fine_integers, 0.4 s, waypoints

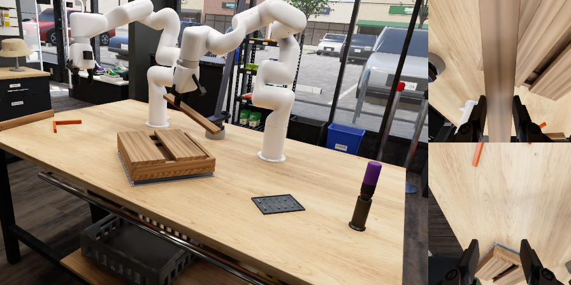R 396 -478 255, 12 21 -97, -99 9 -11, 58. L 318 11 242, -14 -24 -96, 97 -21 -9, 37. Camera 1324 738 522, -82 -46 -34, -51 85 9
39557,-47844,25527,-19745,21327,992,5762,31800,1084,24216,23419,19051,-3957,3704

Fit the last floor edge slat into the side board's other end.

41623,-58406,22208,-15028,25973,1063,5702,29034,4584,16654,27378,15140,-421,0
